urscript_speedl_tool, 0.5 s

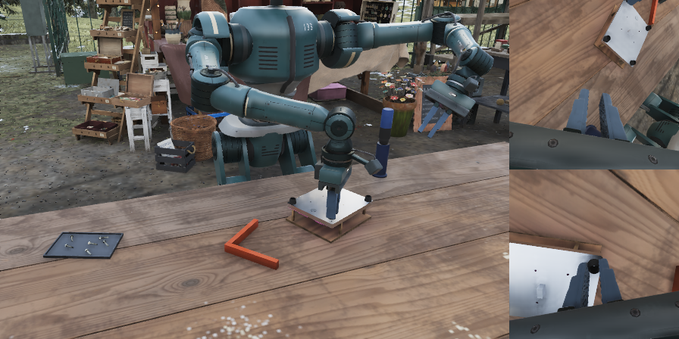R 181 478 843, 0 100 0, -42 0 -91, 15. L 451 354 1047, -54 82 -20, -79 -41 46, 16. Base. Camera 557, 0 41 91, 100 0 0

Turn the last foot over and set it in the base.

speedl(in_tool([0.001, 0.004, 0.018, 0.02, -0.01, 0.00]), a=5) # right
rq_move(233) # right
speedl(in_tool([0.000, 0.000, 0.000, 0.00, 0.00, 0.00]), a=5) # left
rq_move(217) # left
set_base([0.000, 0.000, 0.000])
